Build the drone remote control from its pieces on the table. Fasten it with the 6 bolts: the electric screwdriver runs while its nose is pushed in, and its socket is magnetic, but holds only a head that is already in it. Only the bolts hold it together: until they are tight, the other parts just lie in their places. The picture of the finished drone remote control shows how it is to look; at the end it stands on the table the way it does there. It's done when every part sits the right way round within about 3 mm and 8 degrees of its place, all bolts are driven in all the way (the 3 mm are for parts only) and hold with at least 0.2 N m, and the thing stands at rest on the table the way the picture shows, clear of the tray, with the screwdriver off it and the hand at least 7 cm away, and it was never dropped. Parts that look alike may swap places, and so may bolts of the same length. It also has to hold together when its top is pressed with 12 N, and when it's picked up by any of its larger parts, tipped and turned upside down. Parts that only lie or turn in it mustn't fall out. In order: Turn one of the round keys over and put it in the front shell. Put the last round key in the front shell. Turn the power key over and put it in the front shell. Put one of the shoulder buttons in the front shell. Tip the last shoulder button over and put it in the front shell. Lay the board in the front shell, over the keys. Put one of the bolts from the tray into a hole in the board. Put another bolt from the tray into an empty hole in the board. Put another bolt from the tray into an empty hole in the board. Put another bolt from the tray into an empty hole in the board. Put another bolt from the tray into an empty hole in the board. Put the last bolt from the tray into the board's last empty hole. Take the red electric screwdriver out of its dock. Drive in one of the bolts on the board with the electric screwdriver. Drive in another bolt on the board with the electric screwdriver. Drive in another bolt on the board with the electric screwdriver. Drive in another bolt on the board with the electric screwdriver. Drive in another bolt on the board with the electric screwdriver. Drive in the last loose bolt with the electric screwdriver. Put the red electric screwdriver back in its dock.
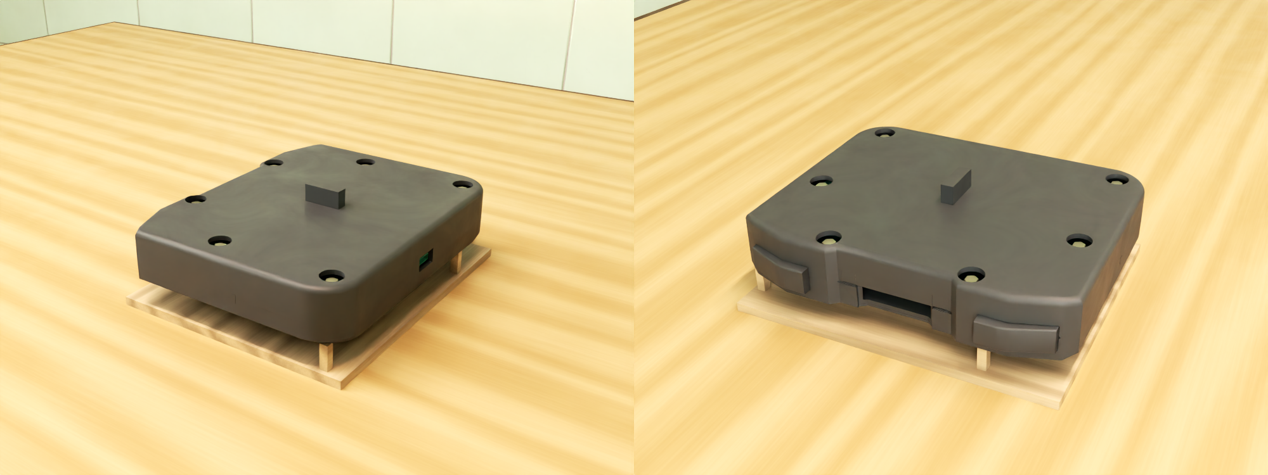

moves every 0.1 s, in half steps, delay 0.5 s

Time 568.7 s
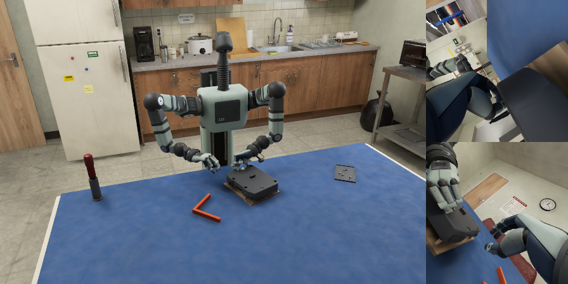C526 R496686558557572461559431458018t513524605i520555605m505554606r492534556e426615595 L522696570476544413596501473000t515466590i516454591m506463557r492466551e572611616

L500500502
Lt500502500i500498500
Lt500502500
Lt500504500i499496500
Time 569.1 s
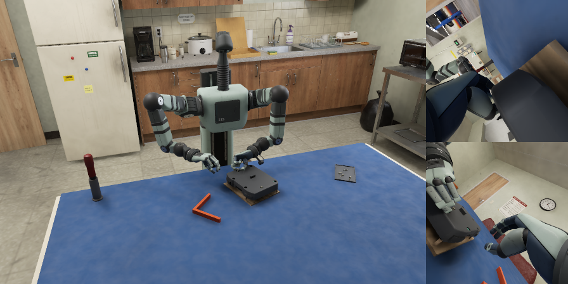C526 R496686558557572461559431458018t513524605i520555605m505554606r492534556e426615595 L523696571475535410596500473000t515466590i516454591m506463557r492466551e575616614

hold
hold
hold
L502496502
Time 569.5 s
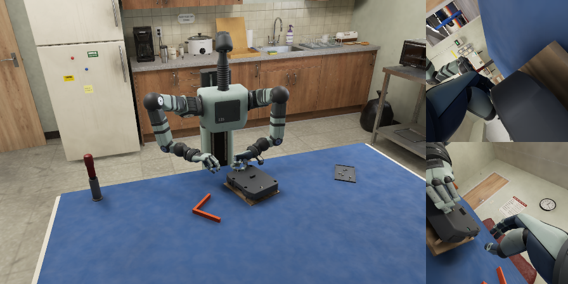C526 R496686559557572461559431458018t513524605i520555605m505554606r492534556e426615595 L522696571475535410596500473000t515467590i516453591m506463557r492466551e576617614

L502486502
L500476504504500498500t500502500i500499500m500500502r500500502
L498464502515500495500t500503500m500500503r500500503
L498454500525500494500m500500504r500500503
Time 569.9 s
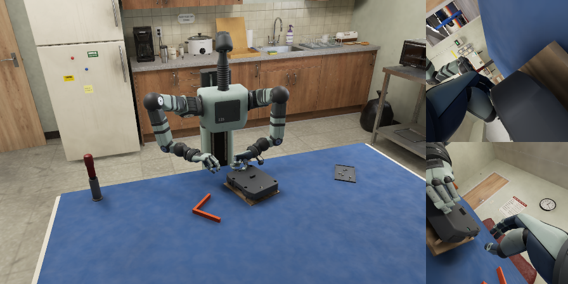C526 R496686558557572461559431458018t513524605i520555605m505554606r492534556e426615595 L522696571475535410596500473002t515470590i515449591m506463557r492466551e576617614

L500448500531500493500t499503500i499498500r500500503
L502448498533500491500
L502458498527500493500t500503500i500498500
L502472500519500494500t500502500m500500501
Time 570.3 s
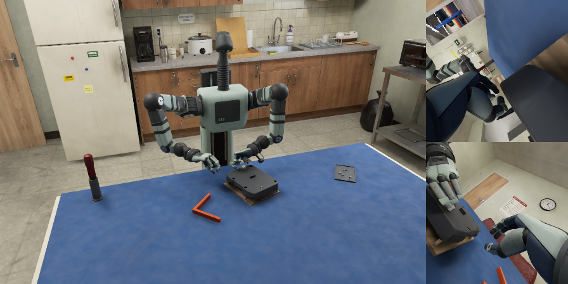C526 R496686558557572461559431458018t513524605i520555605m505554606r492534556e426615595 L522693571475538411596500473003t515471590i515448591m506463558r492466552e575614615

L504486500510500497500
hold
L502498502
hold
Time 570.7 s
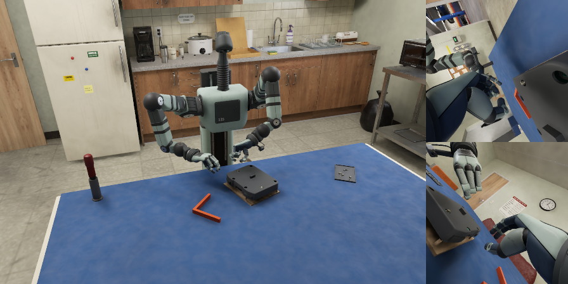C526 R496686559557572461559431458018t513524605i520555605m505554606r492534556e426615595 L522682570478558421596500473007t515474590i515446591m506463562r492466555e566596625

hold
hold
hold
hold
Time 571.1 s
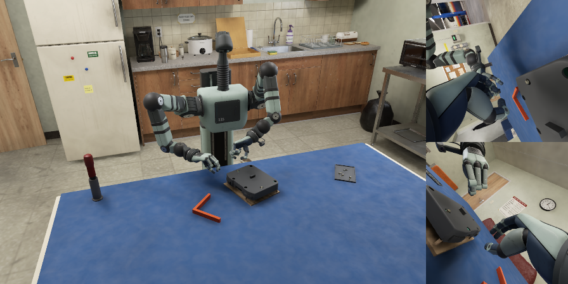C526 R496686558557572461559431458018t513524605i520555605m505554606r492534556e426615595 L523680570479564426596500473009t515476590i515446591m506463562r492466555e564591629

hold
hold
hold
hold
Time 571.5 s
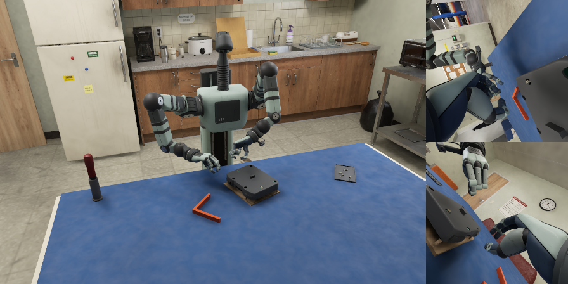C526 R496686559557572461559431458018t513524605i520555605m505554606r492534556e426615595 L523680570479563426596500473009t515476590i515446591m506463562r492466555e564591629

hold
hold
hold
hold
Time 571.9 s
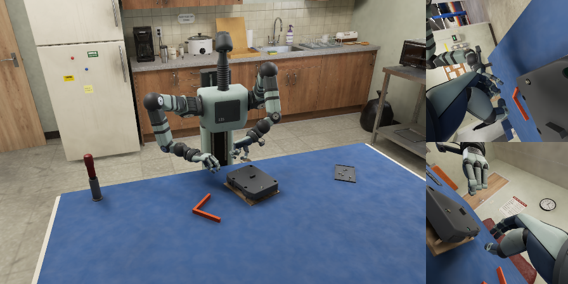C526 R496686559557572461559431458018t513524605i520555605m505554606r492534556e426615595 L523680570479563426596500473009t515476590i515446591m506463562r492466555e564591629

hold
hold
hold
hold
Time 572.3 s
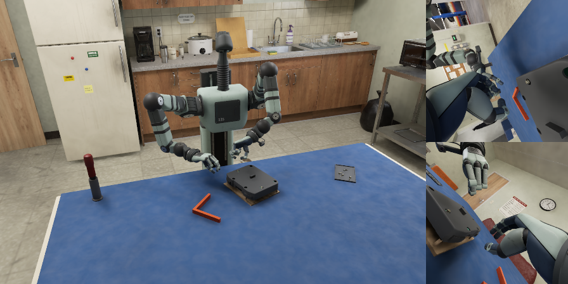C526 R496686558557572461559431458018t513524605i520555605m505554606r492534556e426615595 L523680570479563426596500473009t515476590i515446591m506463562r492466555e564591629

hold
hold
hold
hold
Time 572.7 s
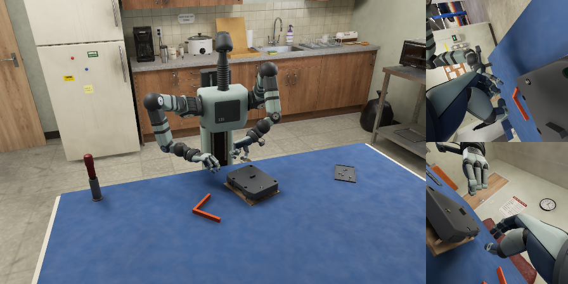C526 R496686558557572461559431458018t513524605i520555605m505554606r492534556e426615595 L523680570479563426596500473009t515476590i515446591m506463562r492466555e564591629

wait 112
B505504500
B515513500
B526522500
B534529500
B538532500
B533528499
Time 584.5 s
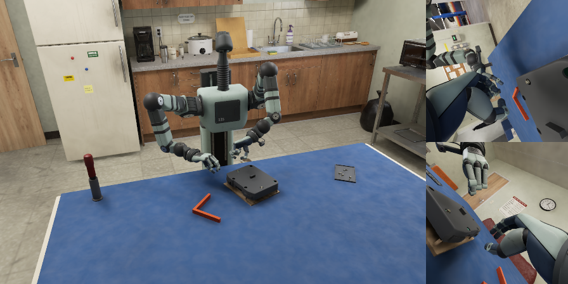C526 R496686558557572461559431458018t513524605i520555605m505554606r492534556e426615595 L523680570479563425596500473009t515476590i515446591m506463562r492466555e564591629

B524520499
B511509500
hold
hold
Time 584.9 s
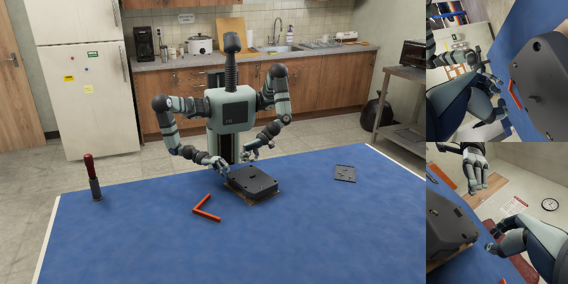C526 R509686549557572461559431458018t513524605i520555605m505554606r492534556e438615588 L536680561479563426596500473009t515476590i515446591m506463562r492466555e575592621

hold
hold
hold
hold
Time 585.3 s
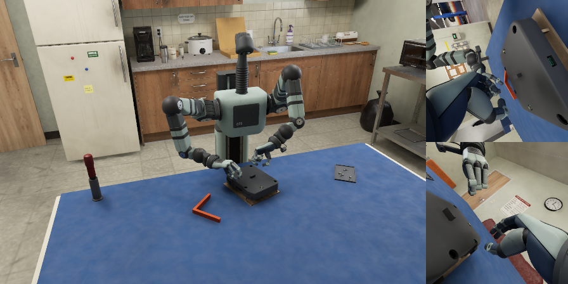C526 R519686542556573461559431458018t513524605i520555605m505554606r492534556e449614580 L546680554479563426596501473009t515476590i515446591m506463562r492466555e586591613

hold
R500498504
hold
hold
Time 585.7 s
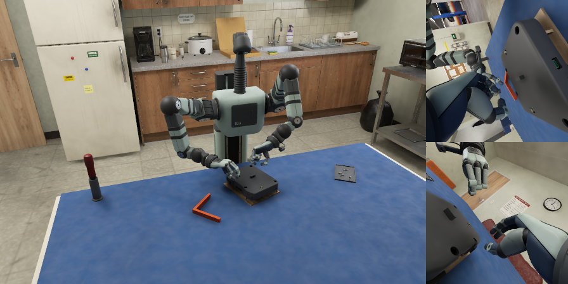C526 R518686543557572461559431458018t513524605i520555605m505554606r492534556e448615580 L544680555479563426596500473009t515476590i515446591m506463562r492466555e585591614

hold
hold
hold
hold
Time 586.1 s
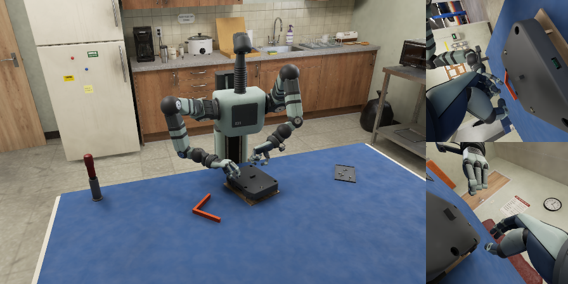C526 R518686543557572460559431458018t513524605i520555605m505554606r492534556e448615580 L544680555479563425596500473009t515476590i515446591m506463562r492466555e586591614

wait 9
L508498505502502500500
L523500508506506499500
L543500512510512497500
L565500514515518493500
L583500518519522492500
L592502523523524490500
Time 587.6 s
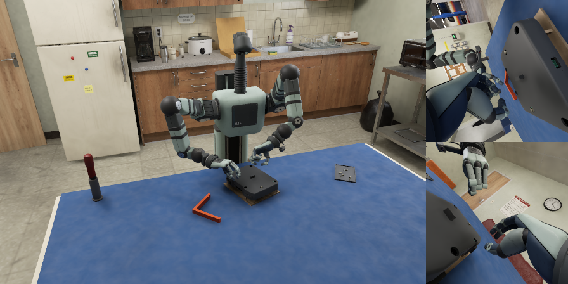C526 R518686543557572460559431458018t513524605i520555605m505554606r492534556e448615580 L545680555479564426596500473009t515476590i515446591m506463562r492466555e586591614

L598502528523526488500
L600502528523528486500
L598506526523526486500
L598508524521526486500
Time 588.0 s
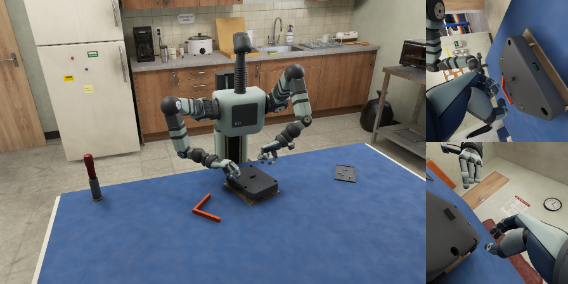C526 R518686543557572460559431458018t513524605i520555605m505554606r492534556e448615580 L555681558474571434593500463009t515476590i515446591m506463562r492466555e592591614

L598508526520526484500
L596506527520526484500
L596506529518524482500e554534501
L596508529516524481500
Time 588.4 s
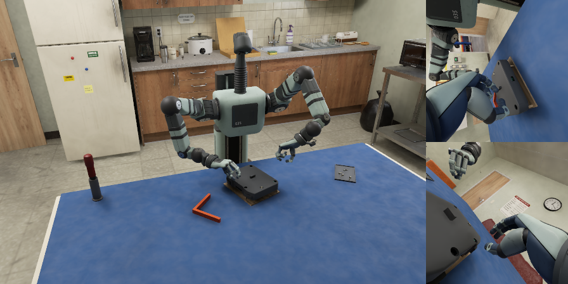C526 R518686543557572460559431458018t513524605i520555605m505554606r492534556e448615580 L577682564470583454584500445009t515476590i515446591m506463562r492466555e603594614

L594508529516524483500
L594512529516522481500
L594516529514522481500
L592516527512522481500e522530496
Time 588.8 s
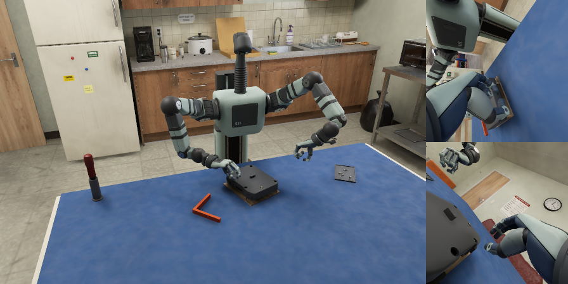C526 R518686543557572460559431458018t513524605i520555605m505554606r492534556e448615580 L599684570473592473571500430009t515476590i515446591m506463562r492466555e614601613

L592516527510520483500
L592518525510520483500
L592522525508518485500
L588528527505514486500
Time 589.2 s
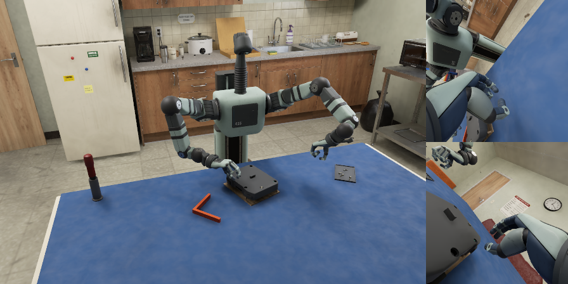C526 R518686543557572460559431458018t513524605i520555605m505554606r492534556e448615580 L620686576482598488558501419009t515476590i515446591m506463562r492466555e623608614

L580532526503510488500
L568536523503506494500
L549536517
L527530509500502498500
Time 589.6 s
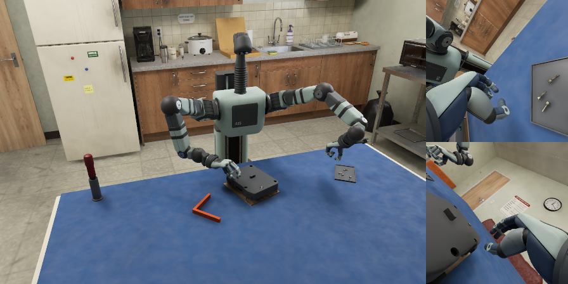C526 R518686543557572460559431458018t513524605i520555605m505554606r492534556e448615580 L641691582494600498545501411009t515476590i515446591m506463562r492466555e628615613

L512520505
L502508502
hold
hold
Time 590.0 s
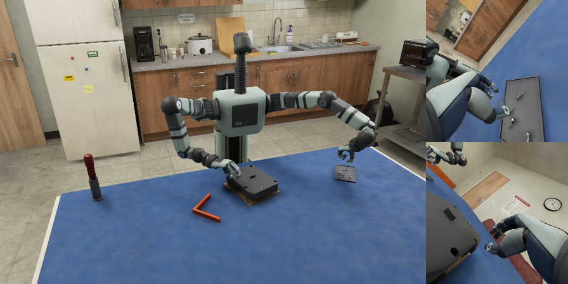C526 R518686543557572460559431458018t513524605i520555605m505554606r492534556e448615580 L658698587499600501539501408009t515476590i515446591m506463562r492466555e634625614

hold
hold
hold
hold
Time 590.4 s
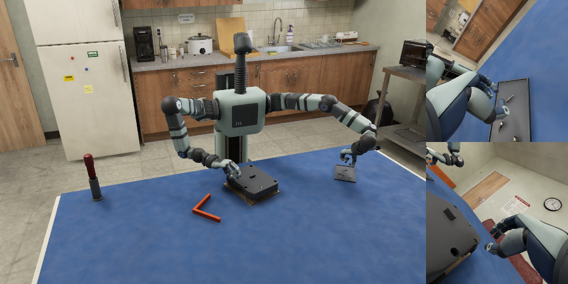C526 R518686543557572460559431458018t513524605i520555605m505554606r492534556e448615580 L661702588500600501538501408009t515476590i515446591m506463562r492466555e636630614

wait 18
L498504504
L496508504500502500500
L496510504500504500500
L496510504500504500500
L496510504498504500500
L496510504498504500500e491502491
L496510504500504500500
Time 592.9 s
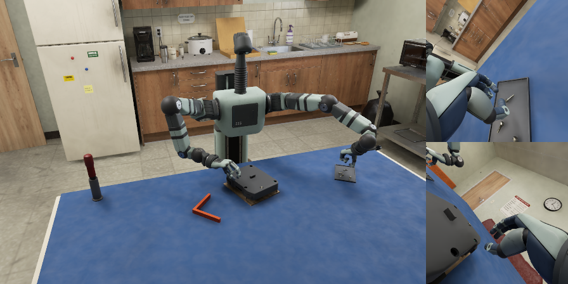C526 R518686543557572460559431458018t513524605i520555605m505554606r492534556e448615580 L661703588500600501538501408009t515476590i515446591m506463562r492466555e635630614

L496510504
L496510504500502500500
L496508504500502500500
L496508504500504500500e493504493
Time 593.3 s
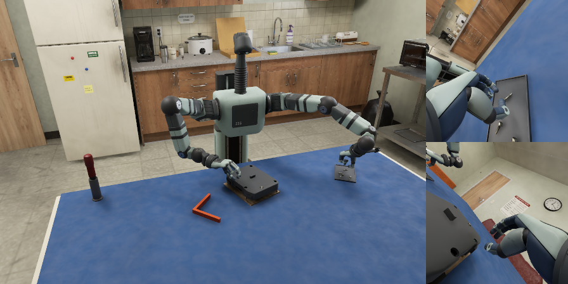C526 R518686543557572460559431458018t513524605i520555605m505554606r492534556e448615580 L660705588500600500535500406009t515476590i515446591m506463562r492466555e635632613

L496510504
L496510502
L498510502500502500500
L498510504e493506493
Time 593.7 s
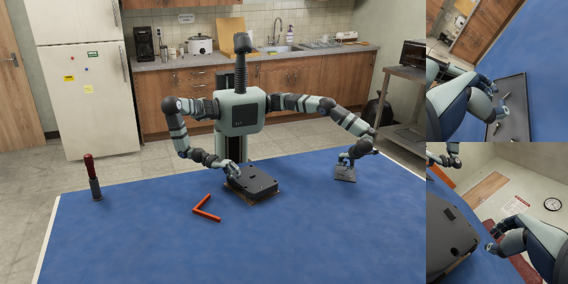C526 R518686543557572460559431458018t513524605i520555605m505554606r492534556e448615580 L659708588500600501533501406009t515476590i515446591m506463562r492466555e633632611

L498510504
L498510504
L498510504
L498510502
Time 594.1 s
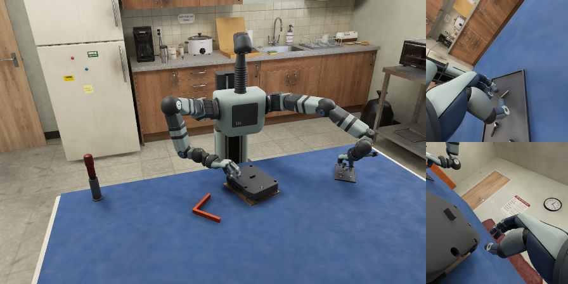C526 R518686543557572460559431458018t513524605i520555605m505554606r492534556e448615580 L659710588500600501532501405009t515476590i515446591m506463562r492466555e632633610

L500498502
Li499499501
Li499499501
L498500504
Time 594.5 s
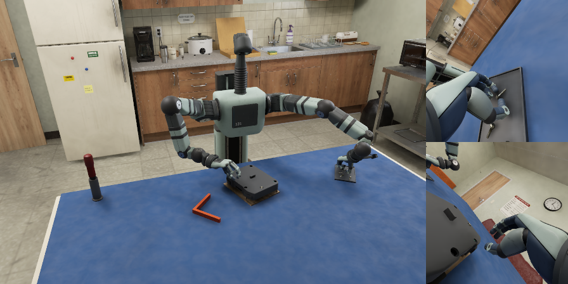C526 R518686543557572460559431458018t513524605i520555605m505554606r492534556e448615580 L659713588500600501531501405009t515476590i515446591m506463562r492466555e631635609

hold
hold
hold
Li500499501
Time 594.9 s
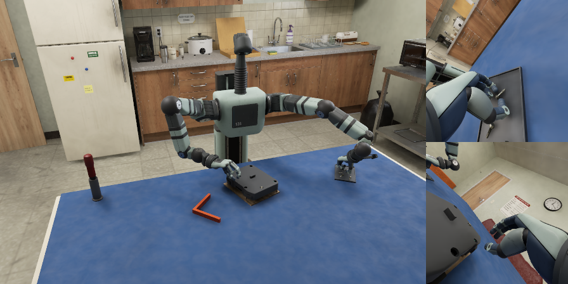C526 R518686543557572460559431458018t513524605i520555605m505554606r492534556e448615580 L659713588500600501531501405009t515476590i515446591m506463562r492466555e631635609

hold
Lt500496500i500503501
Lt500498500i500501500
Lt500496499i500504499m500500498r500500498
Lt500494498i501505498m500500497
Li501505498r500500497
L498496502m500500497
L498502502t500497499i500503499m500500497r500500498
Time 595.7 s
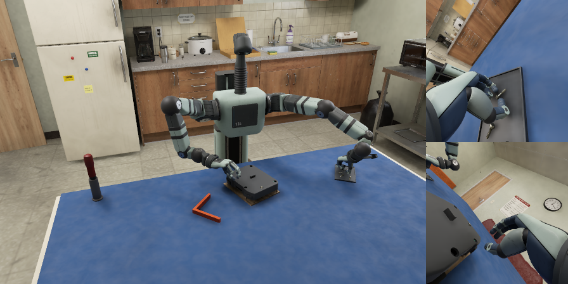C526 R518686543557572460559431458018t513524605i520555605m505554606r492534556e448615580 L659713588500600501531501405007t515475590i515447591m506463562r492466555e631635609

Lt500504502i499497502m500500503r500500503
Lt500502502i500499503
L500502504i500499502
Lt500497499i500502500m500500499r500500499
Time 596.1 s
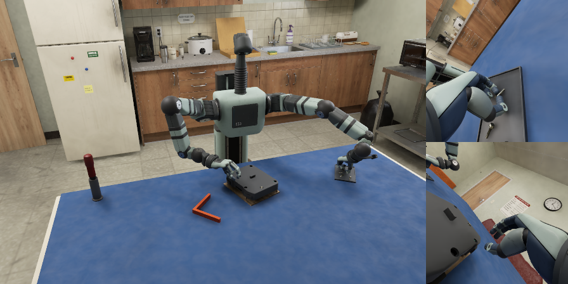C526 R518686543557572460559431458018t513524605i520555605m505554606r492534556e448615580 L659713588500600501531501405000t515469589i516452589m506463560r492466553e631635609

Lt501494498i501504499m500500497
L500502502r500500497
Li500504499m500500497
Lt500497499i500504499m500500497r500500498
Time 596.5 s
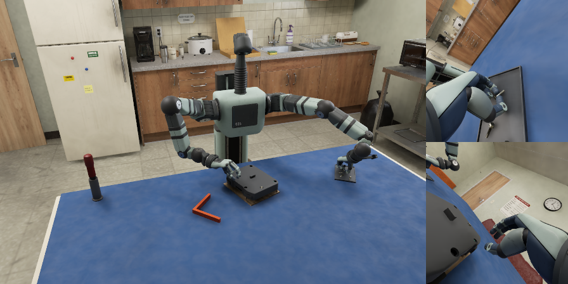C526 R518686543557572460559431458018t513524605i520555605m505554606r492534556e448615580 L659713588500600501531501405000t515470589i516452590m506463561r492466555e631635609

Lt500497499r500500498
Lt500498500i500502500m500500497r500500498
Lt500499500r500500498
Lr500499498
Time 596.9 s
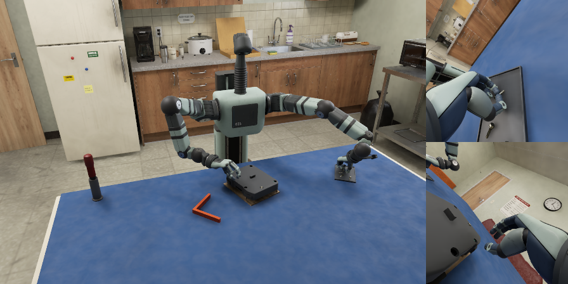C526 R518686543557572460559431458018t513524605i520555605m505554606r492534556e448615580 L659713588500600501531501405000t515466588i516454590m506463559r492466553e631635609

Lm499500500
Lt500498499m500500501r500499500
L500500502
L500490504m500500501
L500478504
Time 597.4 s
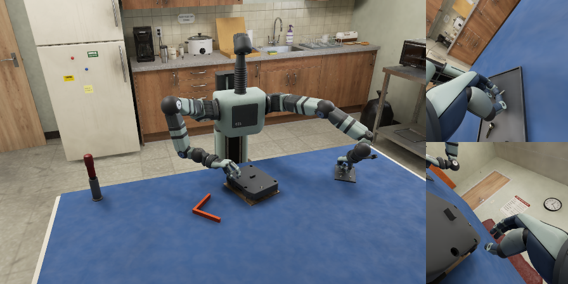C526 R518686543557572460559431458018t513524605i520555605m505554606r492534556e448615580 L659713588500600501531501405000t515467589i516455590m506463555r492466550e631635609

L498464502t500497499i500503499
L498452504
L498438504t501496499i501504498m500500499r500500499e493452507
L498428504t501495498i501505497m500499498r500500498
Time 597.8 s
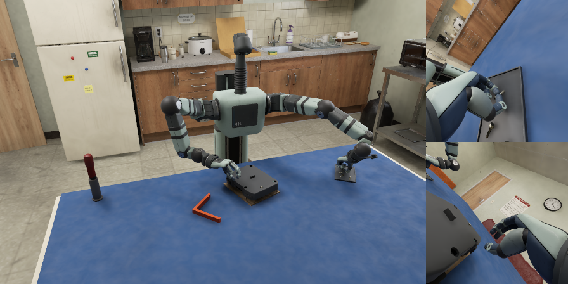C526 R518686543557572460559431458018t513524605i520555605m505554606r492534556e448615580 L659713588500600501531501405000t515467589i516454590m506463556r492465550e631635609

L498430504
L500442504m500499498r500499498
L500458504
L500472502
